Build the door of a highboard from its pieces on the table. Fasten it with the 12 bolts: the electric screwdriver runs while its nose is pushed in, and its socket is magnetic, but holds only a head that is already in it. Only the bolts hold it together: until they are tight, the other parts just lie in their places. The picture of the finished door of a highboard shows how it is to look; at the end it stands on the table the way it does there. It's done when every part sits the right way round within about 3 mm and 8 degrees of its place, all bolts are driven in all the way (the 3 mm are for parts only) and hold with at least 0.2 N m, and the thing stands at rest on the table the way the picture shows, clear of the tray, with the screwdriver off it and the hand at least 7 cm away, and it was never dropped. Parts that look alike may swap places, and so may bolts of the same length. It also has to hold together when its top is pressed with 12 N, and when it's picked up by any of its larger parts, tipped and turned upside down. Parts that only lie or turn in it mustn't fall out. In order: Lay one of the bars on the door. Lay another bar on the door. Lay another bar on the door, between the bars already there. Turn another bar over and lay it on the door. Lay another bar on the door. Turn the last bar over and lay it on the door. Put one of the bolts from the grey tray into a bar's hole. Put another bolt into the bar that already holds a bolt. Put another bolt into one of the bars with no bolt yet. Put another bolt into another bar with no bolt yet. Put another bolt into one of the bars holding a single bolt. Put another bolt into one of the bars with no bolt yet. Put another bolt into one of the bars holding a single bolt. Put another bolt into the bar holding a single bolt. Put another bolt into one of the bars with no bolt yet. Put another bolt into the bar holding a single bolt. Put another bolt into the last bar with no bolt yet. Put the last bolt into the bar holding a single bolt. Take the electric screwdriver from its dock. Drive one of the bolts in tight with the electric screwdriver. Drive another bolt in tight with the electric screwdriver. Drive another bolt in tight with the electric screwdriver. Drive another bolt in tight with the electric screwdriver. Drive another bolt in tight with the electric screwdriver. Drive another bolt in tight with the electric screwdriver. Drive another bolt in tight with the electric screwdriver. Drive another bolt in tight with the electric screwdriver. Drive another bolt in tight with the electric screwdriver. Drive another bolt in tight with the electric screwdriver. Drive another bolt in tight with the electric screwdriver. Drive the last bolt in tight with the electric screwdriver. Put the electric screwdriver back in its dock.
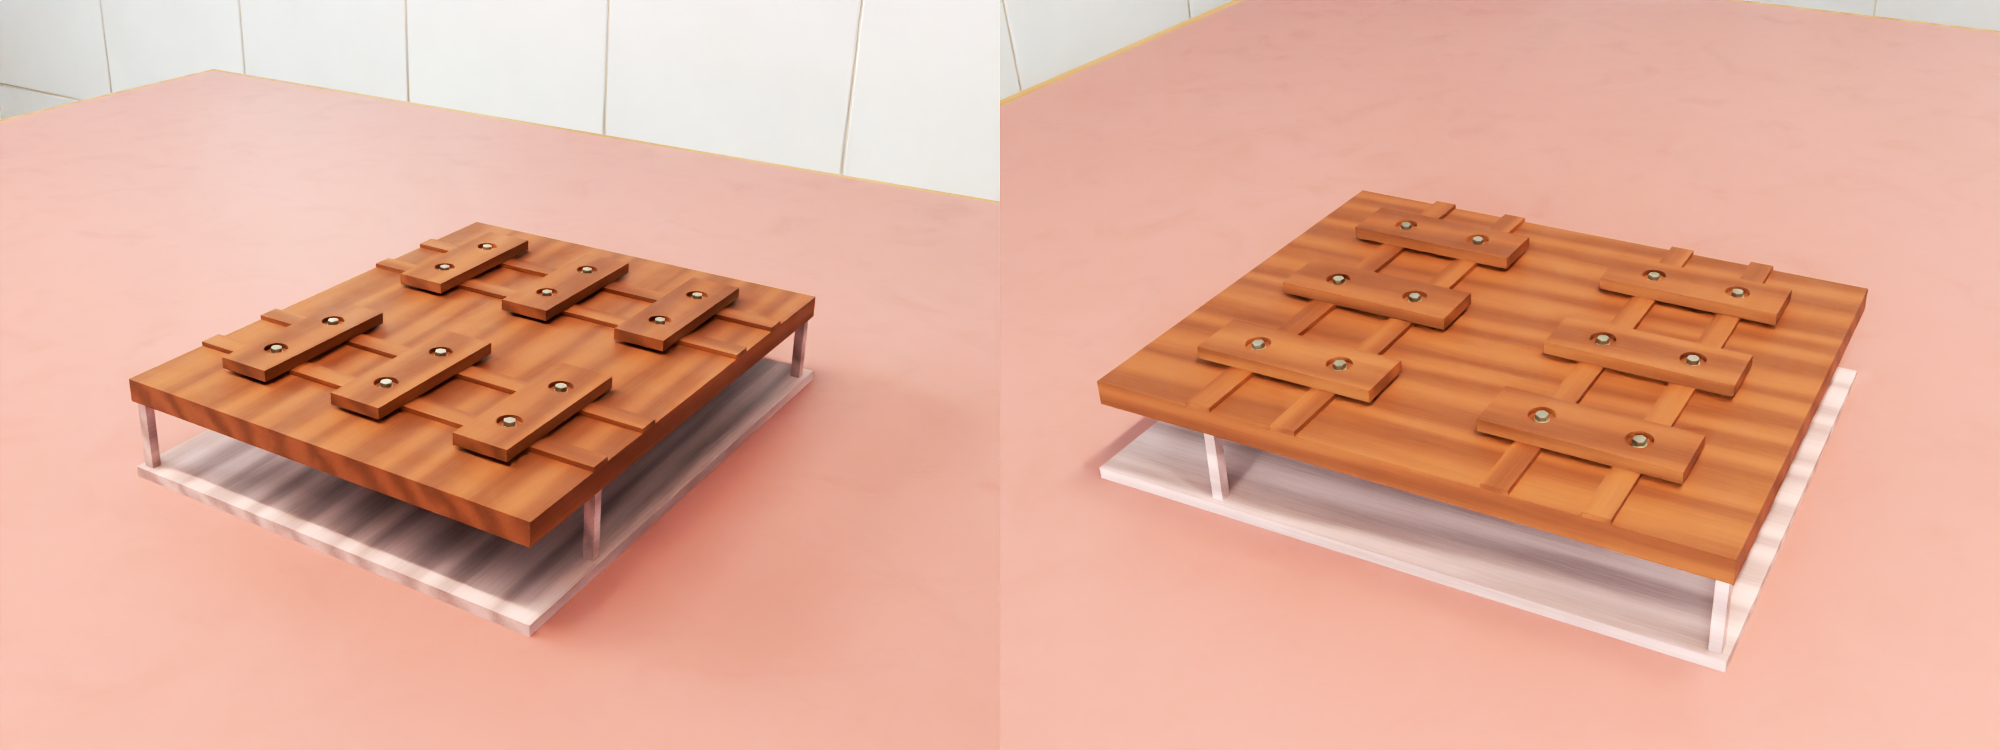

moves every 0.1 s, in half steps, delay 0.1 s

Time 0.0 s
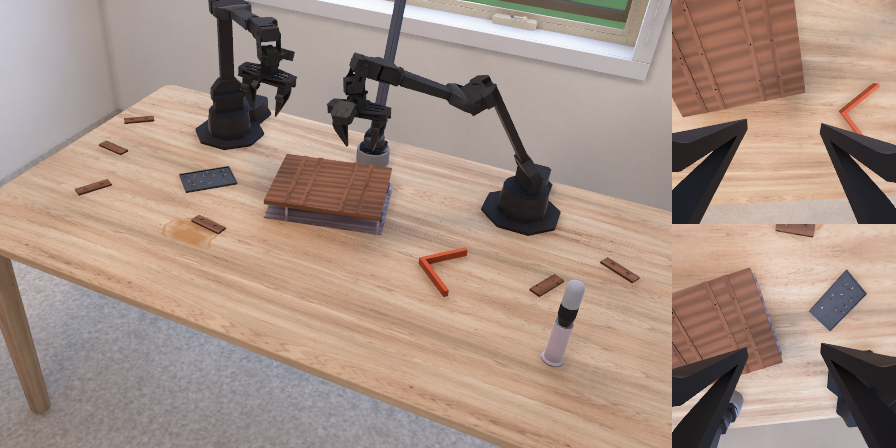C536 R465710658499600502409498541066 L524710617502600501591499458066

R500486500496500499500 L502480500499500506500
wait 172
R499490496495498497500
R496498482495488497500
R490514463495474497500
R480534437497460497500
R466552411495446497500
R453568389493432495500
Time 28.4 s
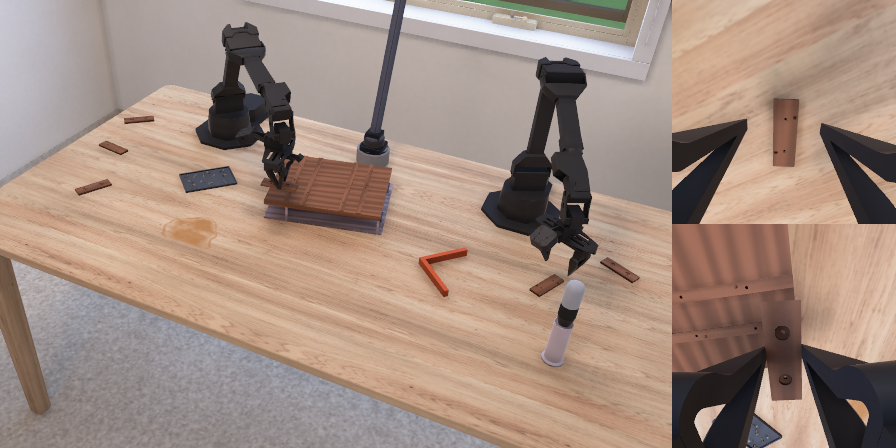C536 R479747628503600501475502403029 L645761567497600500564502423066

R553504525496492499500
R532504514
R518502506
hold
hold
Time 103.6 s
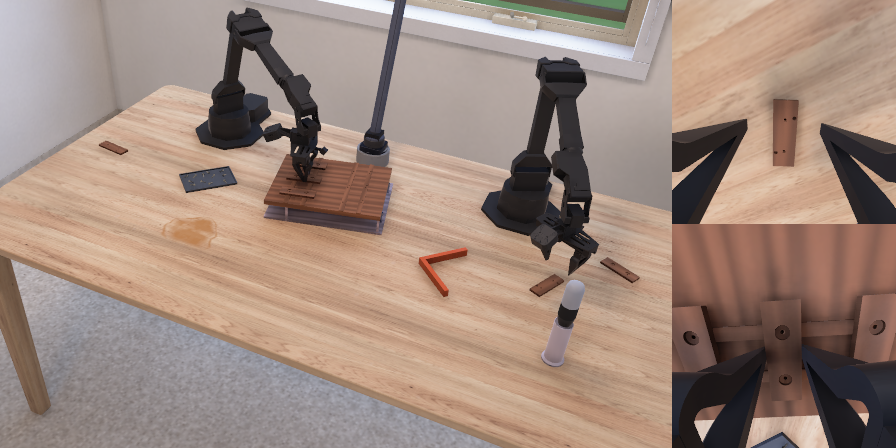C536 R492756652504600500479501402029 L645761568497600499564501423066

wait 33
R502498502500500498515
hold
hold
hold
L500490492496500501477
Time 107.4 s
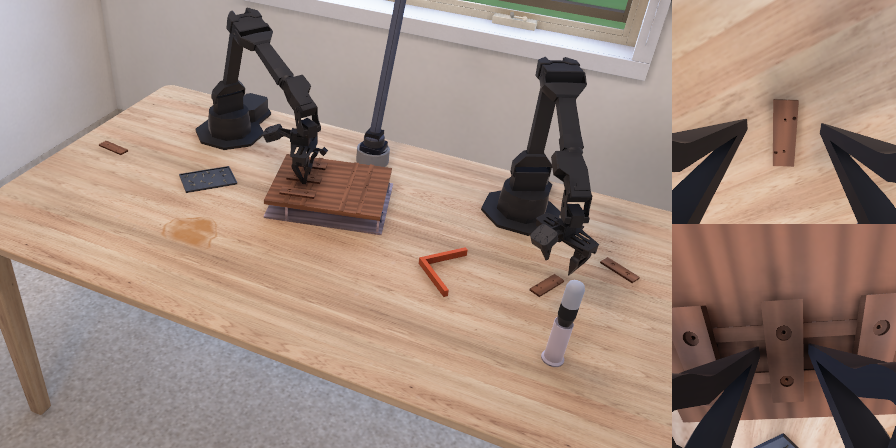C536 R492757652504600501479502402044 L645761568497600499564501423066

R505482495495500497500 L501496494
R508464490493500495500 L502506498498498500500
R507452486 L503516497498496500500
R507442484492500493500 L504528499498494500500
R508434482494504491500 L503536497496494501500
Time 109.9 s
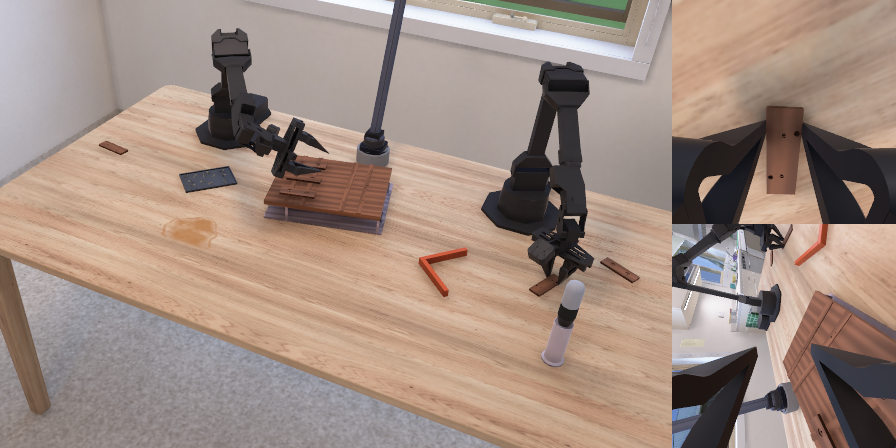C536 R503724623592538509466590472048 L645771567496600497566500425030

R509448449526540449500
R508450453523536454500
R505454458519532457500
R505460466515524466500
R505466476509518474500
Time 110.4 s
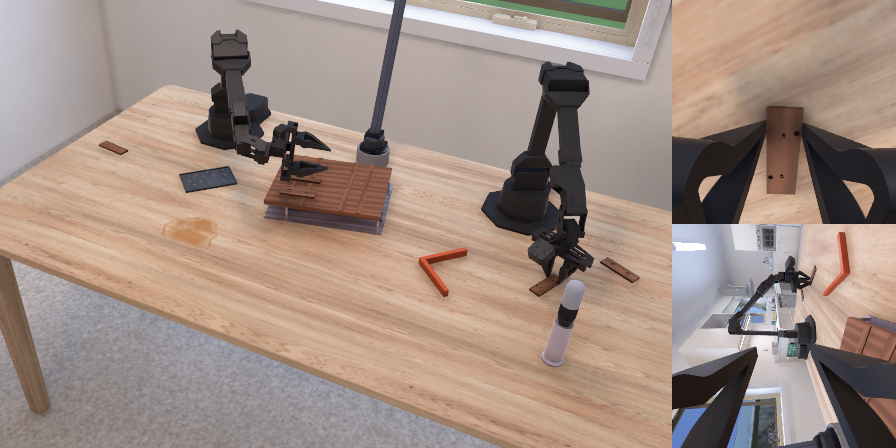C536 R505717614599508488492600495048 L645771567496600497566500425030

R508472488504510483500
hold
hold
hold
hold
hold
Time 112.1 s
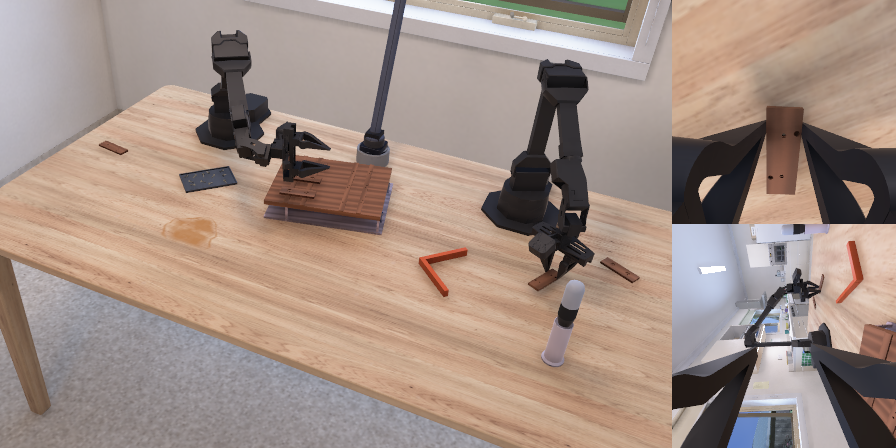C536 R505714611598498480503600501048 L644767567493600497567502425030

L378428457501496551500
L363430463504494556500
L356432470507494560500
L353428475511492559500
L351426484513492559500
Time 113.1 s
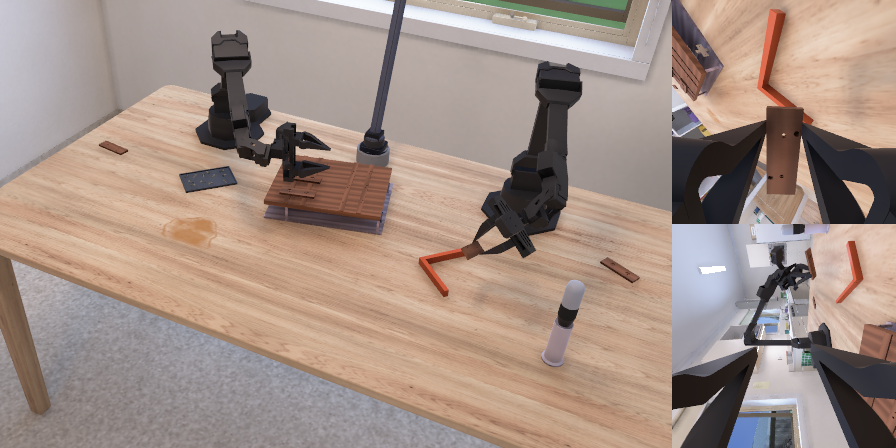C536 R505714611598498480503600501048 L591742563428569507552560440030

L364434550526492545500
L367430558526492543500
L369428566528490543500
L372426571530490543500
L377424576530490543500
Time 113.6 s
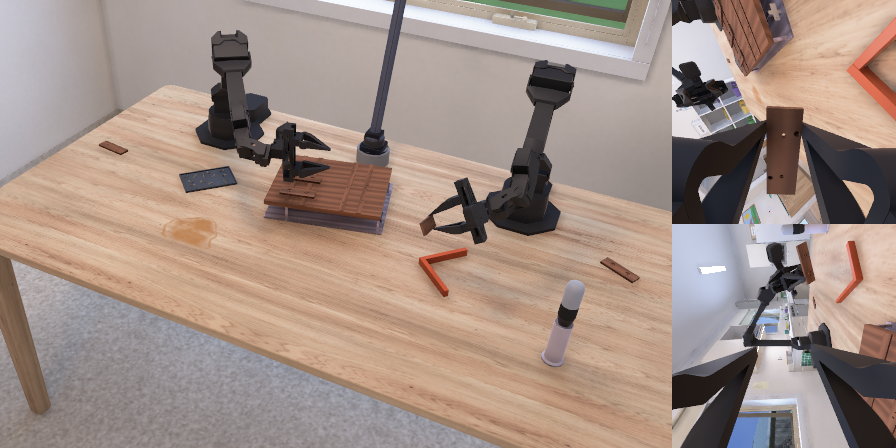C536 R505714611598498480503600501048 L567733573413547514536581455030

L385424583531490540500
L391426591531490540500
L399428600533492538500
L406430605532492536500
L411434608532492534500
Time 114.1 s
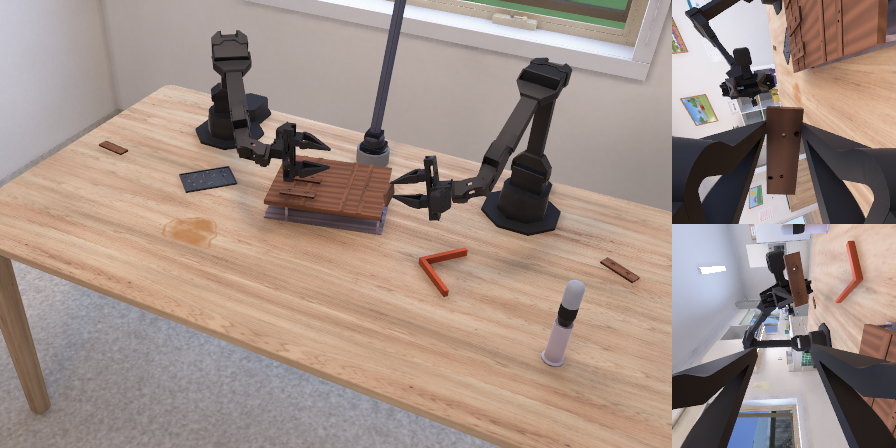C536 R505714611598498480503600501048 L544723589403520515516596477030

L410438602531492530500
L406444592528492525500
L410452573522494518500
L415464553515494513500
L430470534508496510500
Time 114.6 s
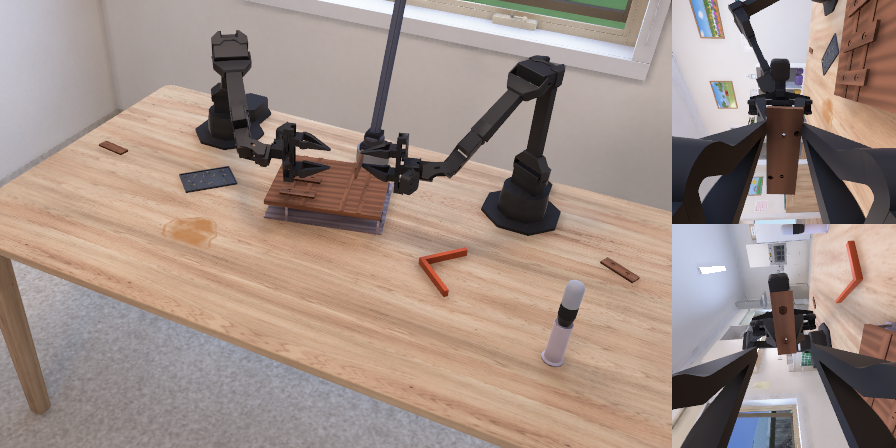C536 R505714611598498480503600501048 L525714610401500513500600500030

L447474518
L465476508
hold
hold
hold
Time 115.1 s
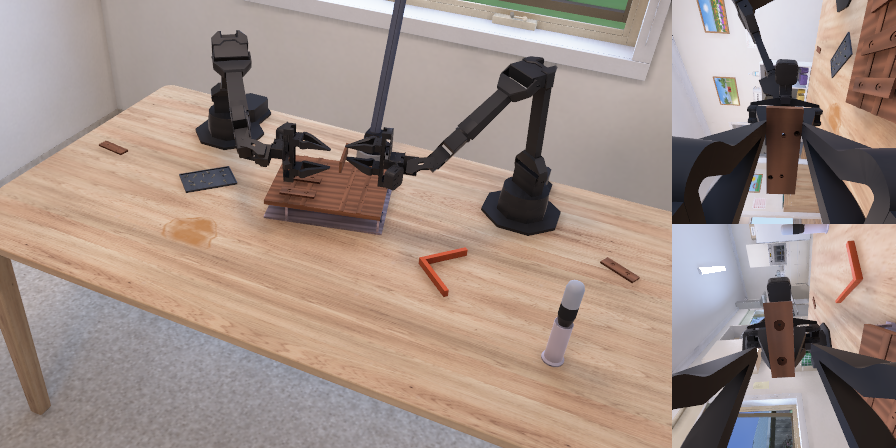C536 R505714611598498480503600501048 L517713613401498511499600504030

hold
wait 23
R507476503495500497495
R509458504493500497500
R515444505491502496500
R526440505
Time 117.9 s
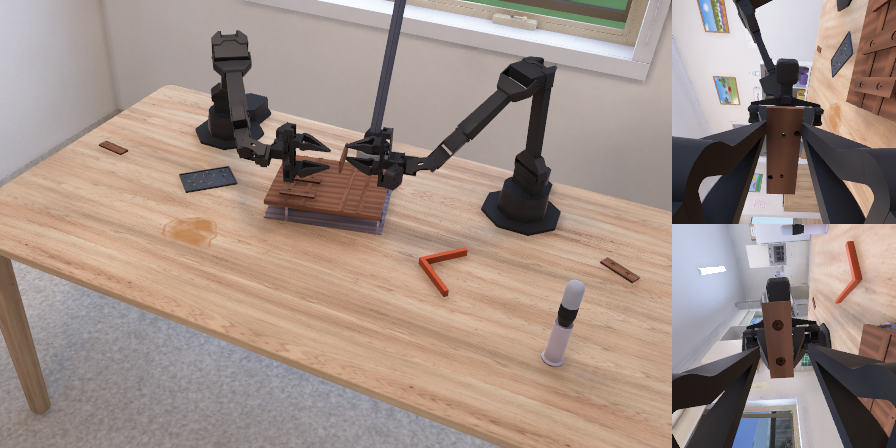C536 R505715610598498480502600501043 L517713613401498511499600504030

R534442505491502496500
R541454501493502497500
R543468499495502497500
R538470498495502497500
R530472497
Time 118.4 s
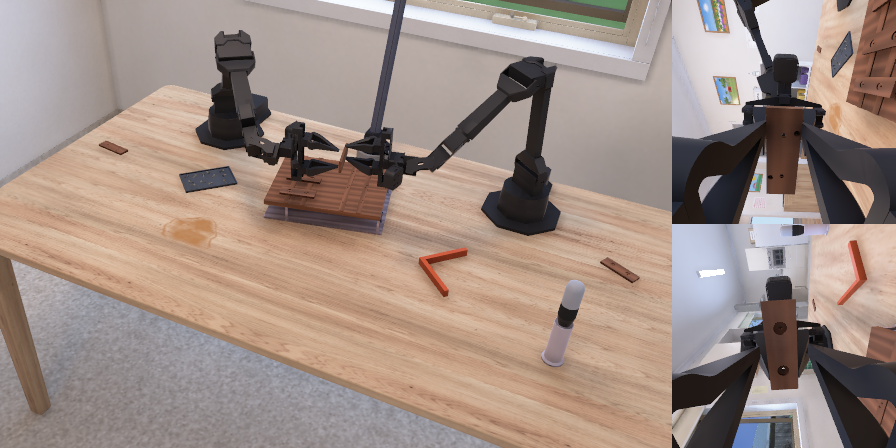C536 R511714610597499478502600501043 L517713613401498511499600504030

R521472495
R516470497495500497460
R510470498495500497460
R508472500495500497460
hold
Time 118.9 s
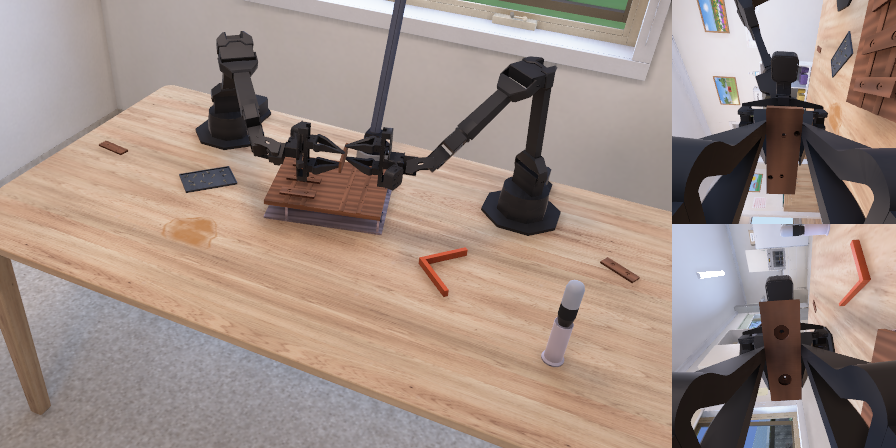C536 R514713609597499477502600502030 L517713613401498511499600504030

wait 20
R509474502
hold
hold
hold
hold
hold
hold
hold
L495480503497502505515
hold
hold
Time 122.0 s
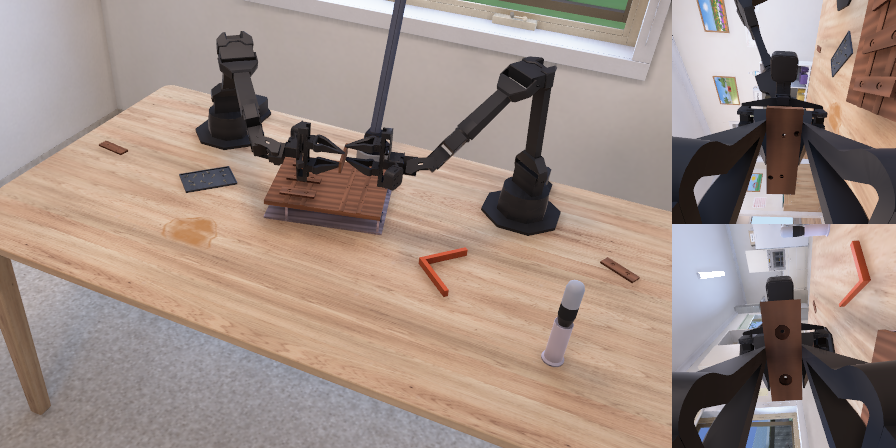C536 R514713609597499477501600501030 L517713613401498511499600504036

hold
R503468503 L498478500499500506500
R495460505493500495500 L506472499
R486454509491500498500 L514468497
R476454513489498498500 L523470495
R471454517488496501500 L537470490
R469452519483492506500 L546474484497498507500
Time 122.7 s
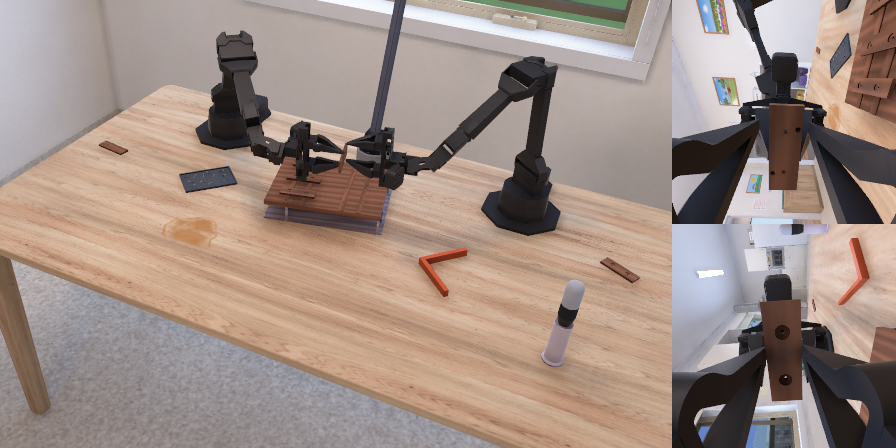C536 R513714610598499478501600502030 L518713613401499512499600504045

R481466527480482513500 L555478472497498505500
R502492538480470523500 L566484455495496503500
R520506547478462529500 L573490431492496500500
R532518550475456536500 L575498404490496494500
R539524557472452539500 L578504387488496490500
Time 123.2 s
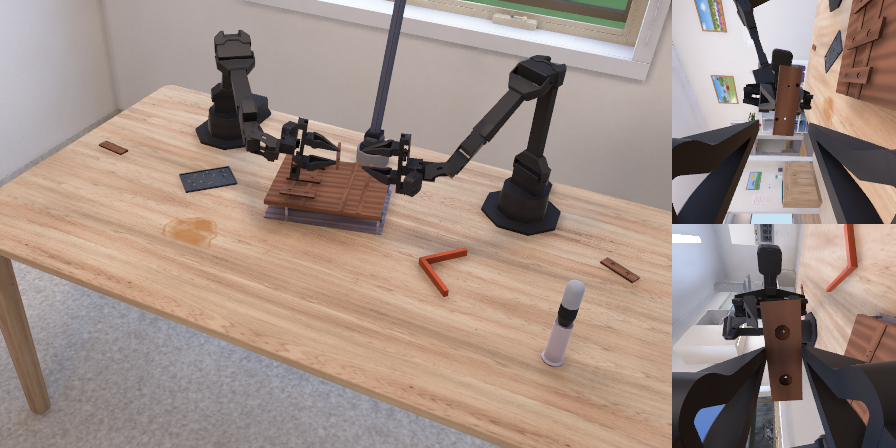C536 R511715615599510490490599494030 L528714607401500511500600502045

R547520563470450539500 L582504378487494487500
R545516564468450540500 L584502379485494487503
R540516563468450540500 L587508385486494483500
R536516560466452540500 L594512389487494480500
R533518558464452541500 L601514392489494478500
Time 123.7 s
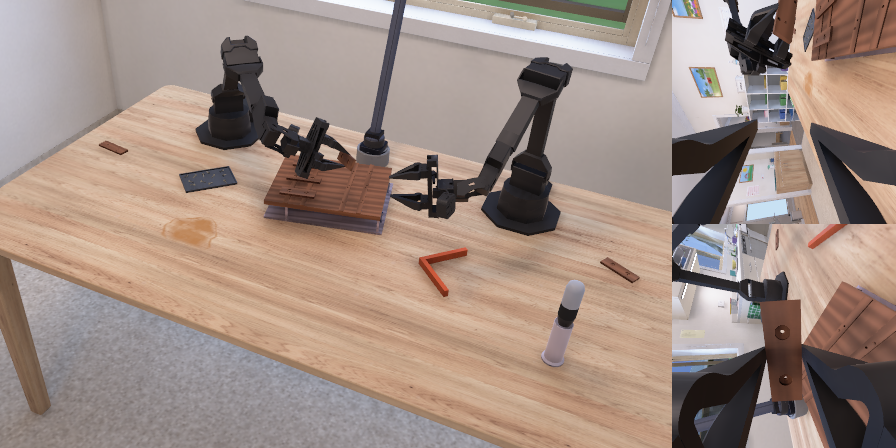C536 R518724627591538518468590471030 L544719585401511506511599496048

R533520558464454541500 L608514396489492478500
R536518560463454539500 L612516406491492477500
R534512560461456537500 L616518415493492477500
R532498561457458536500 L623516418492490475500
R527496560454458535500 L630516422494488473500
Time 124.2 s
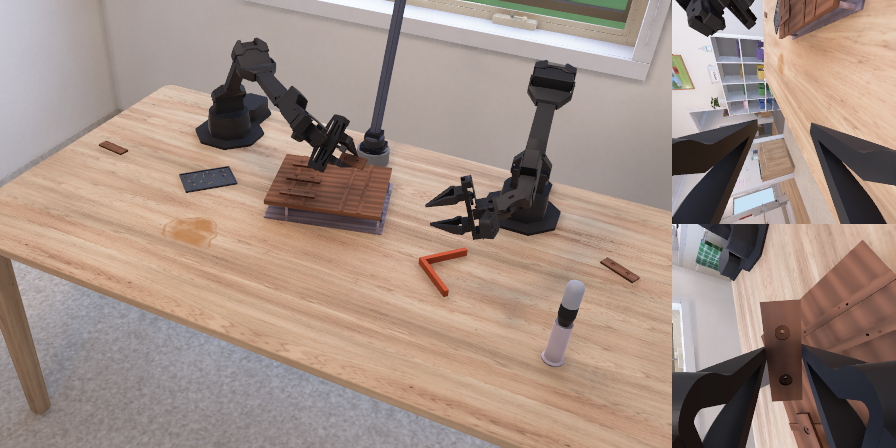C536 R524733639565569532458568440030 L567725564404530500530595493048

R524498562455458537500 L637516425496486470500
R524496562452458535500 L643518434497486468500
R526498562452460535500 L645518444497484468500
R526502562452462535500 L647520453499484466500
R523504560452464535500 L647522462499482466500
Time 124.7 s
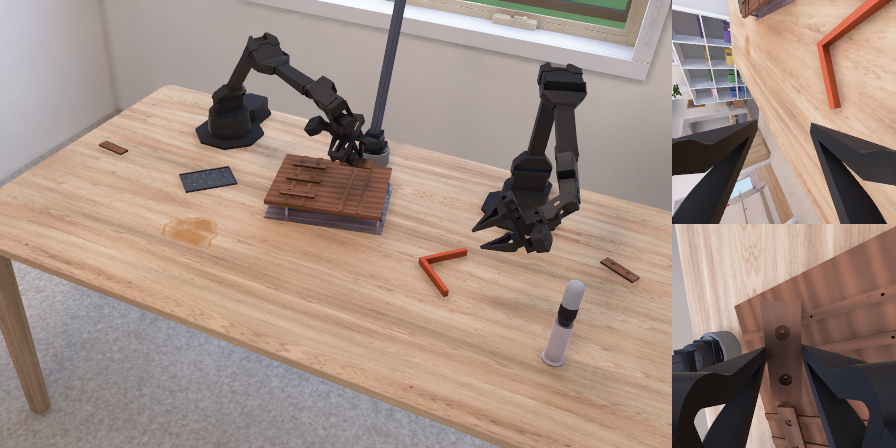C536 R528741651533591525463537415030 L595731552413549491550587496048

R520504555452468531500 L647522472501480465500
R519502547457472526500 L647520480501480465500
R514508538464478520500 L649518488500478463500
R508518529475484516500 L649516496502476461500
R502520520484490510500 L649516506504474460500
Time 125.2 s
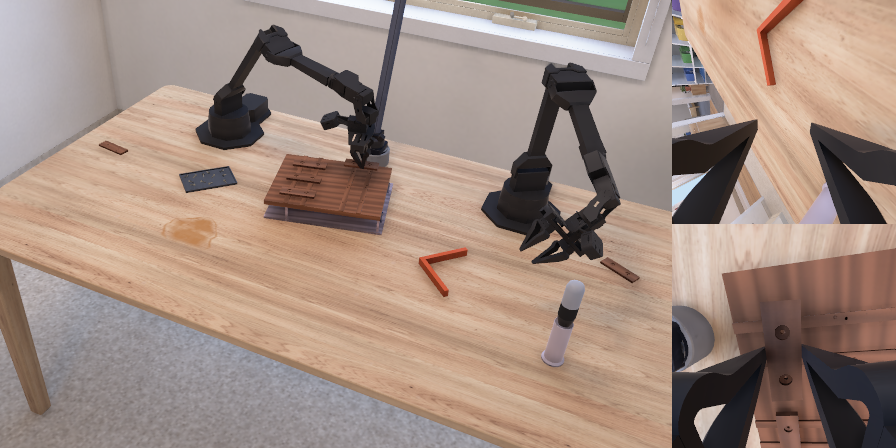C536 R531750662508600506477507403029 L623739548429569483569572507048

R502510510 L647516517507474459500
R503498503 L646518531509472459500
L647520544511470459500
L645524556513468458500
L645528562515468458500
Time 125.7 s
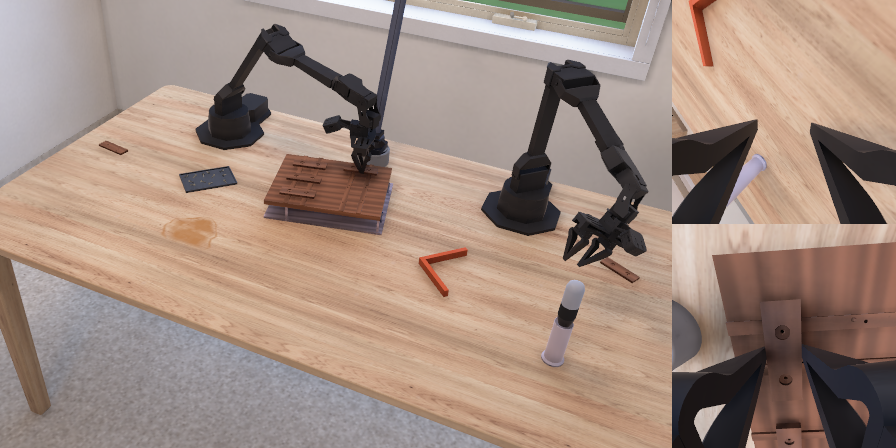C536 R531754663503600502480502402030 L652746554454586480582550527048

L640528570517466457500
L634526577519466457500
L625524583520466459500
L611524584518468461500
L593526578517472466500
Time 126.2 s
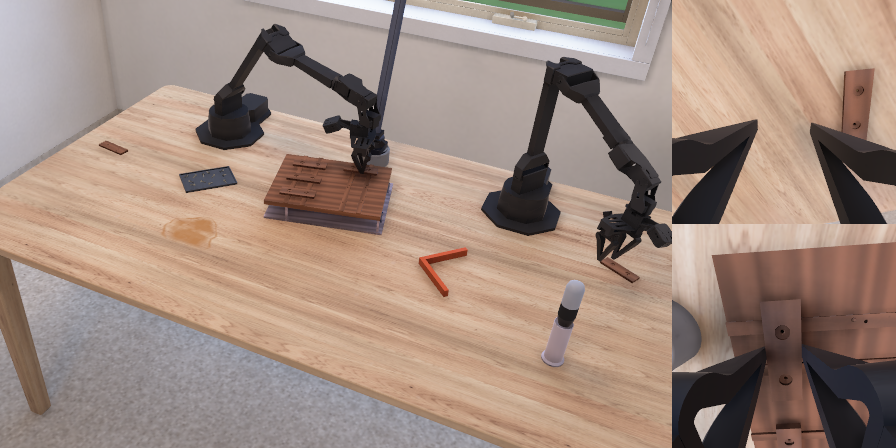C536 R531754663503600502480502402030 L677754569482598487583522551048

L571530564515478474500
L550530548510486481500
L533524530506492489500
R507482503 L520518516
hold
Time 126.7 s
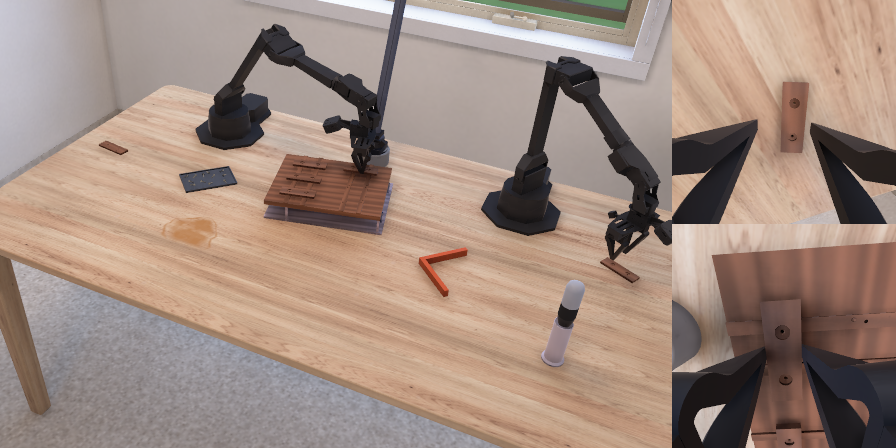C536 R531754663503600502480502402030 L689760580497600495578505562048

L507502503
hold
hold
hold
hold
hold
hold
L506496501500498498500
hold
hold
hold
L504496499
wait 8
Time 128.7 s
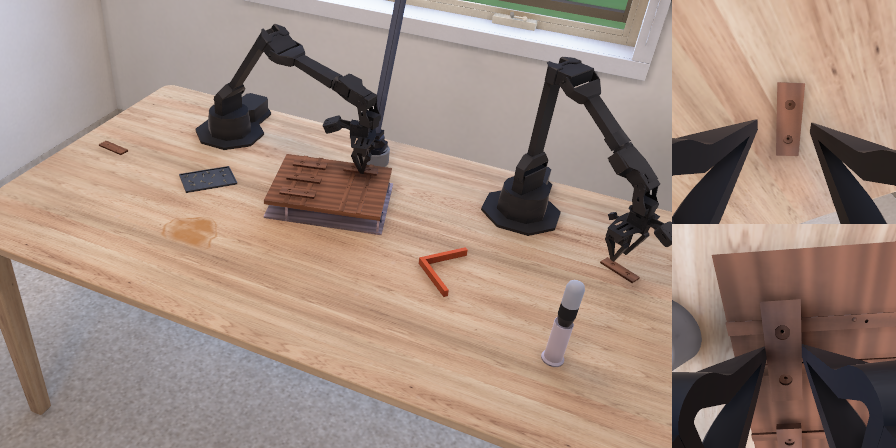C536 R531754663503600502480502402030 L689762580498600496578504562048

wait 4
R504478501497500495500 L504496499
R503470497496500491500
R503466495495500489500
R505462495
R505470495
R503486495497502495500
R501494496
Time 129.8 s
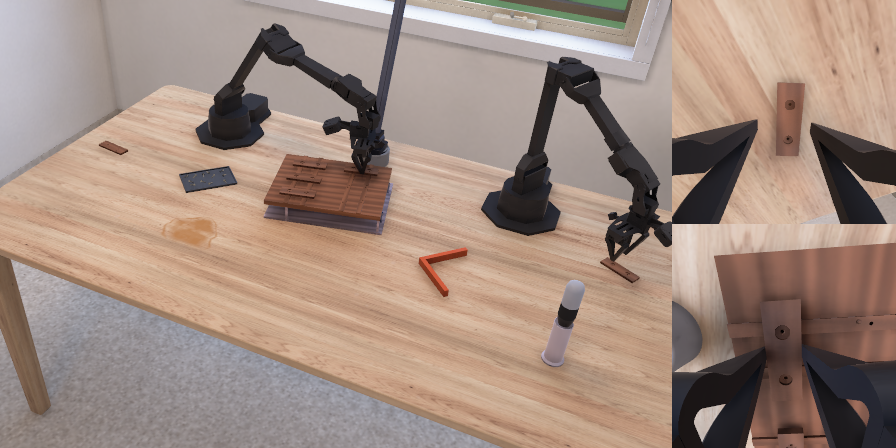C536 R532755664505600502480503402030 L689762580498600496578504562048

R501496496
hold
hold
hold
hold
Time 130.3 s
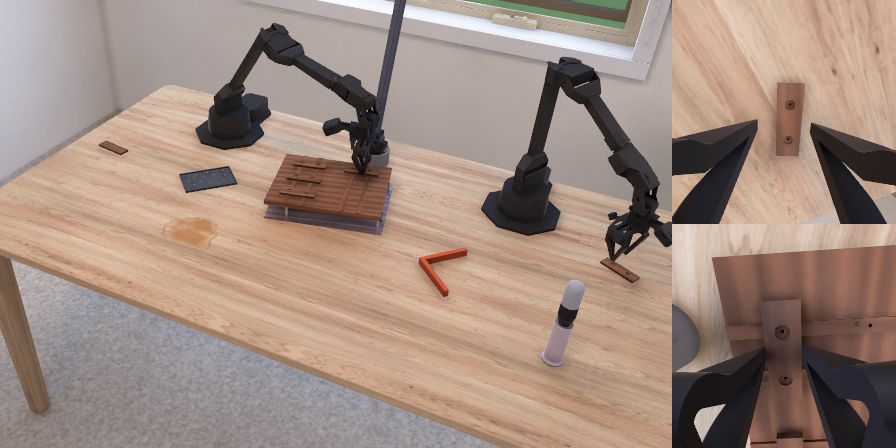C536 R532756663506600501480502402030 L689762580498600496578504562048

hold
hold
hold
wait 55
R500492498500500498515
hold
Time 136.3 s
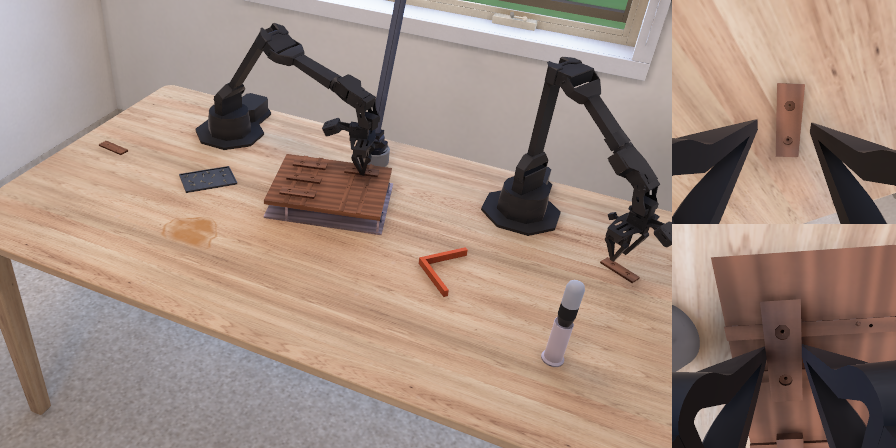C536 R532756663506600501480502402030 L689762580498600496578504562048

R500492498
hold
R502482498 L506496499498498498495
R507462494494500493500 L506502499
R510444492492500492500 L508508498
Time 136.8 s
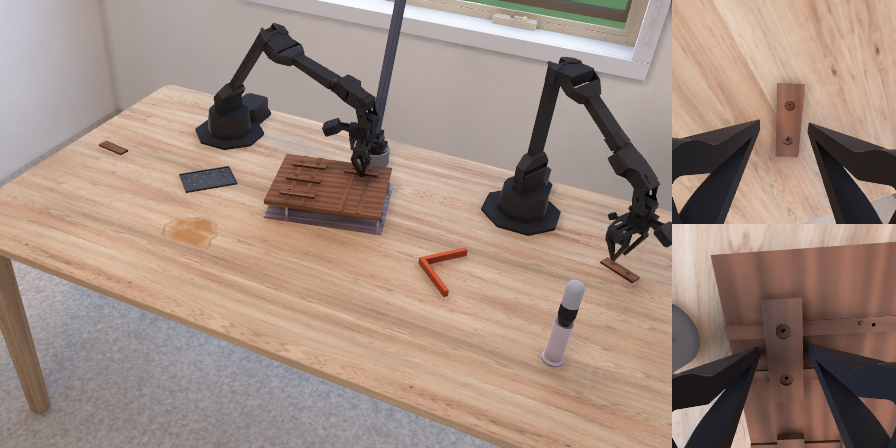C536 R532756663506600501479502402045 L689762580498600496578504562043

R508432488492502490500 L510518500500496500500
R502420481492506490500 L515526501
R487414470492512490500 L516534499500496498500
R467418454494522489500 L516536497500496498500
R438430432494534491500 L514532497
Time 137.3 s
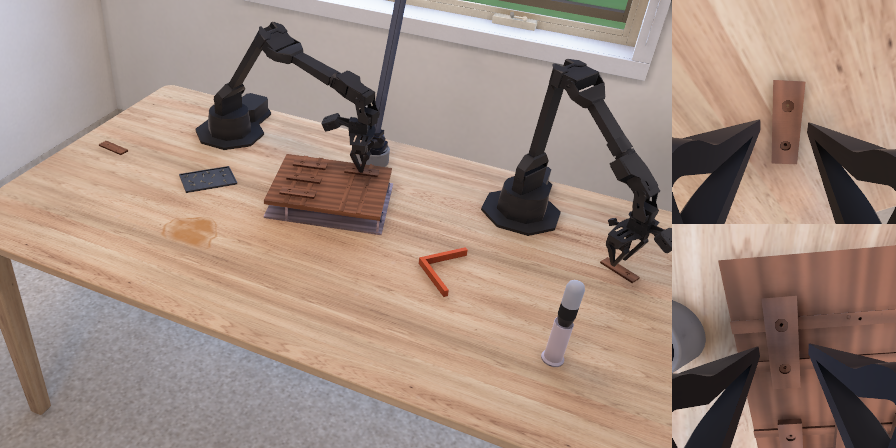C536 R531752663506600501477502403045 L691767580498600496577504563043

R412442417494544493500 L510524500
R391458413497552495500 L508516500
R376470412497558497503 L506508501498498498460
R368474412497560495500 L504502501498498498460
R363474415495560495500 L504500501498498498462
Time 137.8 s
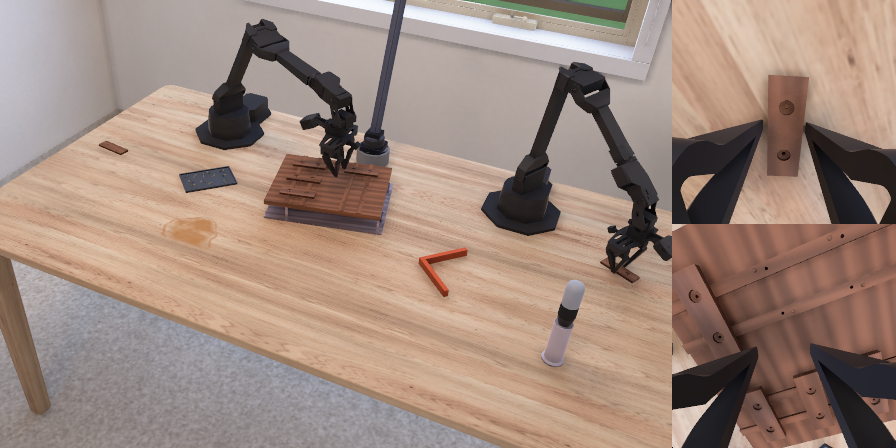C536 R513749648506600500448503414048 L692771580498600496577504564034

R360472420495560495500
R357470429495562495500
R353472438495562495500
R349472447495562495500
R345474456495562497500
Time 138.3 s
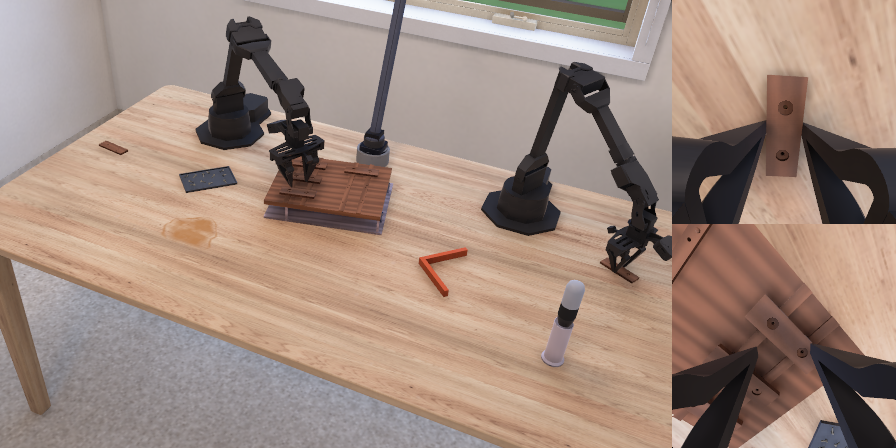C536 R485750634506600498418504443048 L692771580498600496577504564029

R345472464495564497500
R344472471495564497500
R343472477495564497500
R343474485495564497500
R345476495493566497500
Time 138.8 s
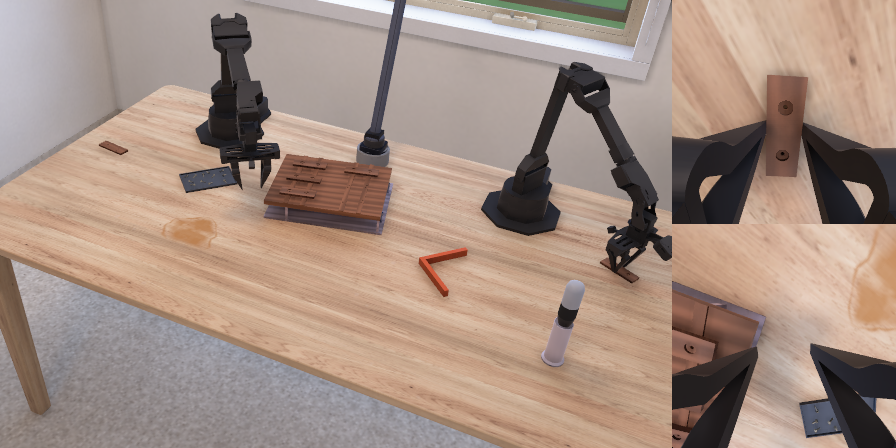C536 R454750628505600498402504483048 L692771580498600496577504564029

R348480507494566499500
R352482516494566499500
R354484524494564499500
R355486528494564499500
R354486536494564499500
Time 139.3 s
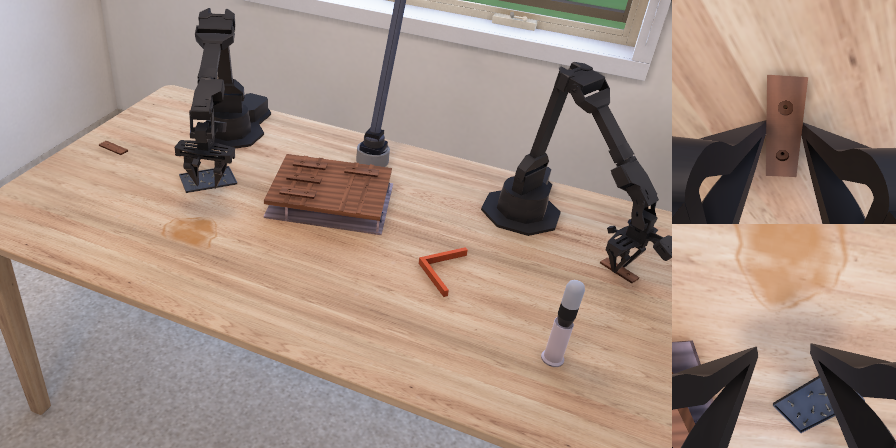C536 R425751631504600496404504527048 L692771580498600496577504564029

R355484546494566499500
R353482557494568499500
R353480567494570499500
R354482573496570501500
R361484578496570501500
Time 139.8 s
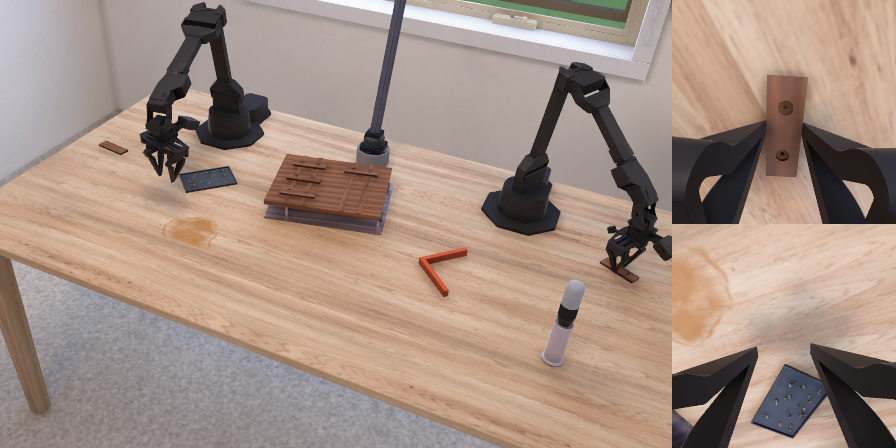C536 R399753640503600496423505563048 L692771580498600496577504564029

R371484582496570501500
R380484586494570501500
R390486594495570503500
R399488598495570503500
R408488604497570503500
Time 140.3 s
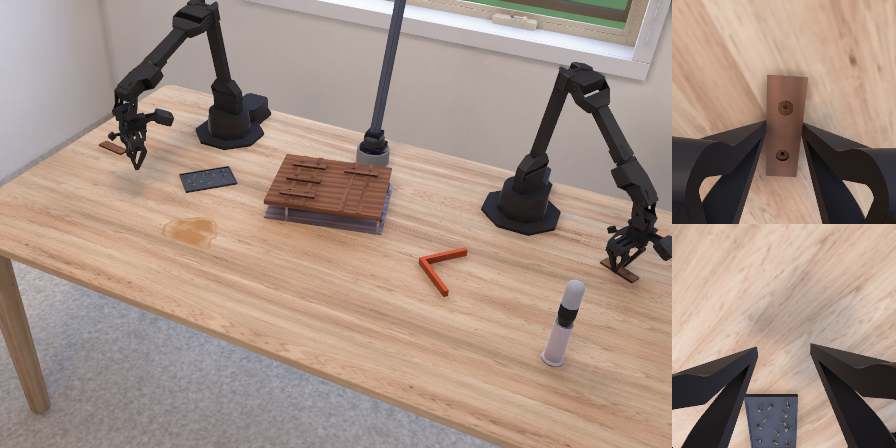C536 R372754659501600496466505594048 L692771580498600496577504564029

R415488609497570503500
R420486612497570503500
R424488613497570503500
R432490617497570503500
R440494618497568503500
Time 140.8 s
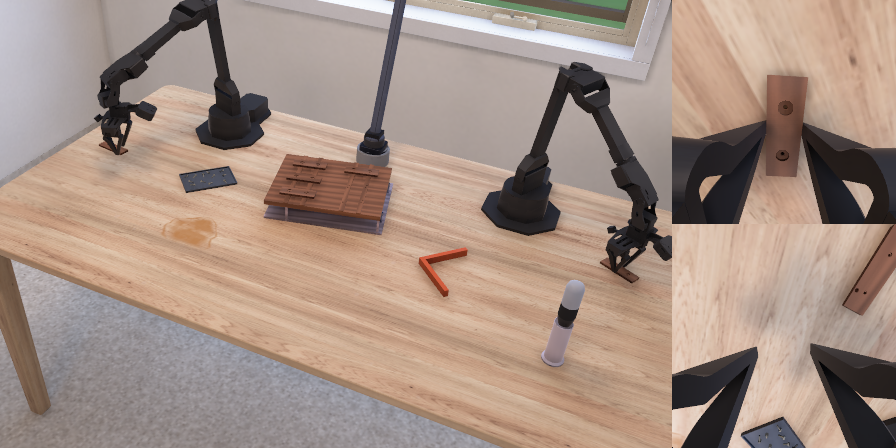C536 R357755680500600496513504599048 L692771580498600496577504564029

R453498613497564505500
R465504600497556505500
R472512580498544502500
R480516560498532500500
R486514540
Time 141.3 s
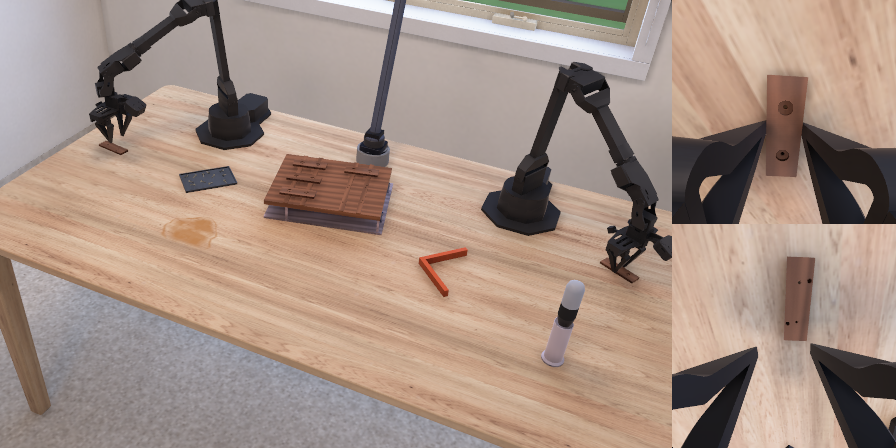C536 R349758699499600496548504588048 L692771580498600496577504564029

R493514524
hold
hold
R497498503500500502500
hold
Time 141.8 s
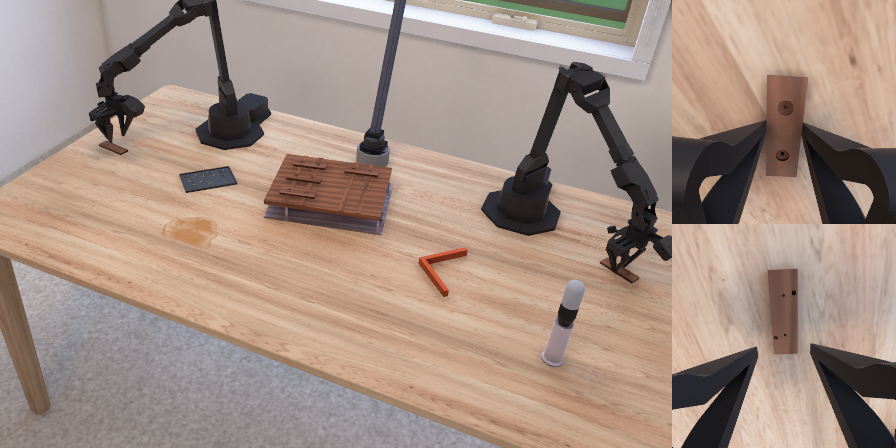C536 R348761704499600496555504584048 L692771580498600496577504564029

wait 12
L506494499
L507484496497500497500
L508474490495502495500
L505468485495504495500
L496460472493510495500
L480450453493520495500
L456446432493530495500
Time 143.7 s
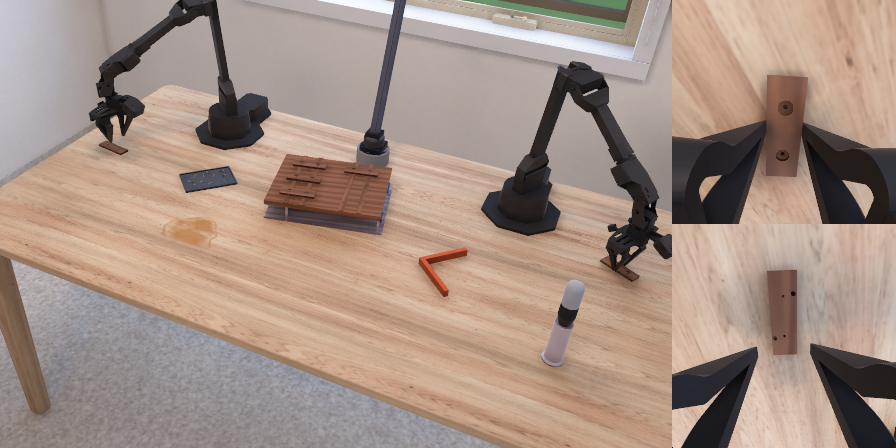C536 R348761704499600496554504584048 L691769579498600496578504563029

L429446411495542497500
L407448402496550499500
L393450403496554499500
L384452409496554499500
L377454416494556499500
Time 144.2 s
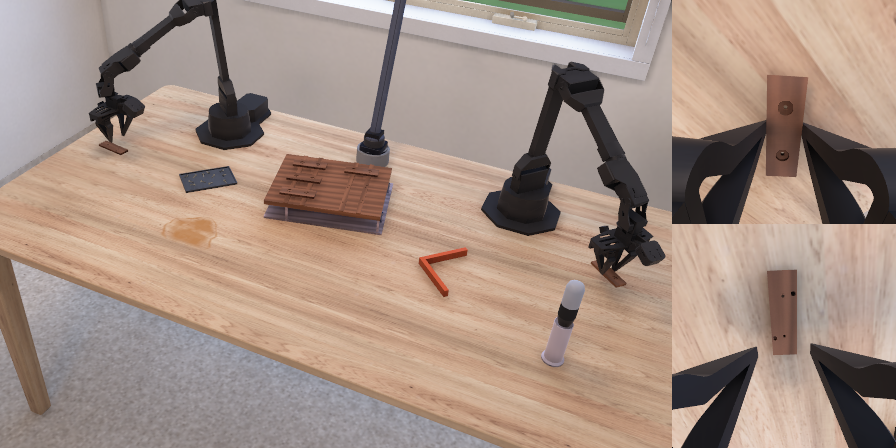C536 R348761704499600496554504584048 L677763566497600497591504541029

L371456424494556499500
L366458429494556499500
L361458436496556499500
L359460447496554499500
L358460458496552499500
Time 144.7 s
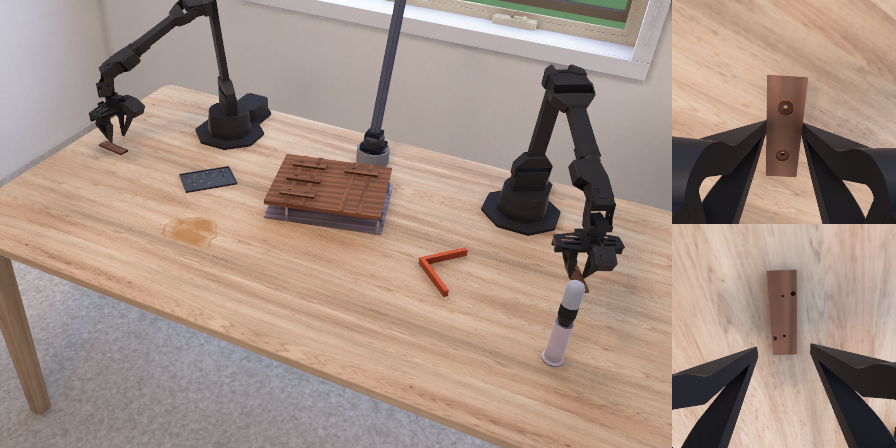C536 R348761704499600496554504584048 L649756552495600497600505502029

L356462470496552499500
L350466480496552501500
L344472491494554501500
L342478498494552501500
L346480505494550501500
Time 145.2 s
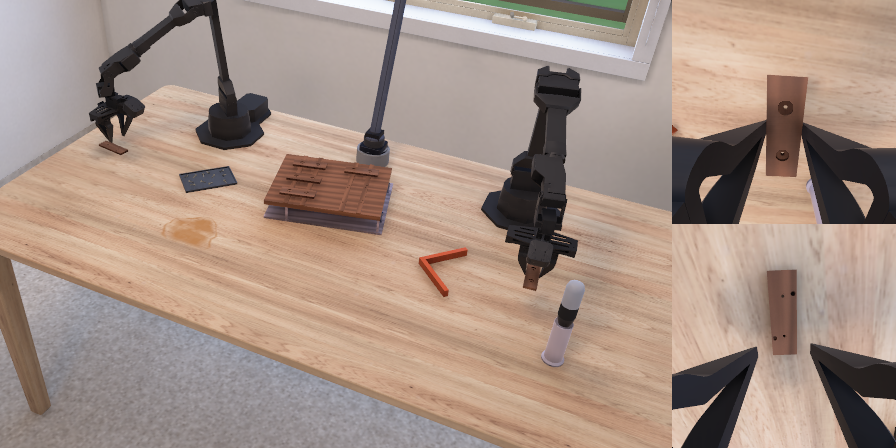C536 R348761704499600496554504584048 L620751549494600499594505467029

L349480513496550501500
L353478522496550501500
L353480532496550501500
L357482540494548501500
L361482547495546503500
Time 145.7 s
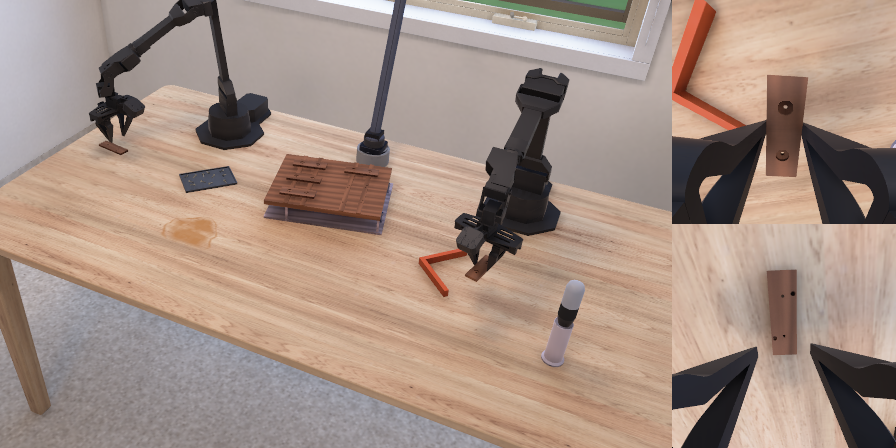C536 R348761704499600496554504584048 L592750554494600501578505438029

L361482555495546503500
L360482563497548503500
L361484574497548503500
L367484584497548503500
L378478588497546503500
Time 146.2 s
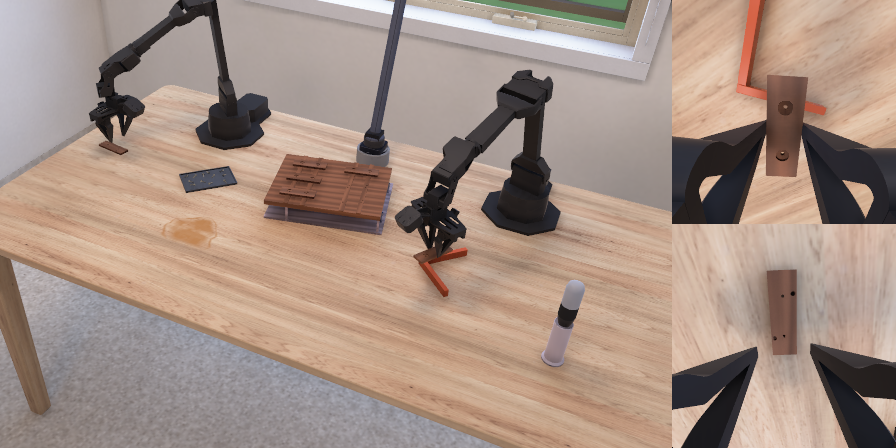C536 R348761704499600496554504584048 L566750567495600502556505417029

L385474591497546505500
L386474595497546505500
L387474601497544505500
L395472609497544505500
L405470617497544505500
